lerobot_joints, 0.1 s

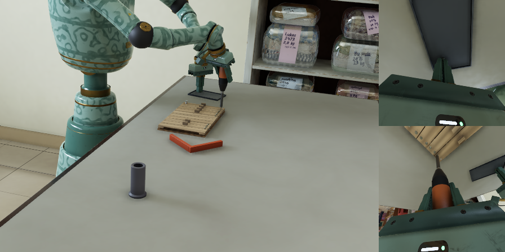R joints 56 10 -62 70 75 -78 11, 552 22 150, 23 40 -89, -87 49 -1, 37. L joints 53 48 -89 93 79 -75 -143, 391 271 15, 0 0 -100, -60 -80 0, 2. Torso joints 399. Base. Camera 902 -1881 643, -23 91 -34, 96 27 6
{"right_j1.pos": 56.4, "right_j2.pos": 9.6, "right_j3.pos": -62.3, "right_j4.pos": 70.2, "right_j5.pos": 75.3, "right_j6.pos": -78.1, "right_j7.pos": 10.7, "right_grip.pos": 34, "left_j1.pos": 52.6, "left_j2.pos": 48.2, "left_j3.pos": -88.6, "left_j4.pos": 93.3, "left_j5.pos": 78.8, "left_j6.pos": -74.5, "left_j7.pos": -143.3, "left_grip.pos": 2, "t1.pos": 399.1, "forward.pos": 0.0, "left.pos": 0.0, "turn_left.pos": 0.0}

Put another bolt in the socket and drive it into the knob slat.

{"right_j1.pos": 56.0, "right_j2.pos": 9.5, "right_j3.pos": -62.2, "right_j4.pos": 69.7, "right_j5.pos": 75.2, "right_j6.pos": -77.2, "right_j7.pos": 9.9, "right_grip.pos": 0, "left_j1.pos": 52.5, "left_j2.pos": 47.9, "left_j3.pos": -88.7, "left_j4.pos": 92.8, "left_j5.pos": 79.0, "left_j6.pos": -74.5, "left_j7.pos": -143.6, "left_grip.pos": 4, "t1.pos": 398.6, "forward.pos": 0.0, "left.pos": 0.0, "turn_left.pos": 0.0}
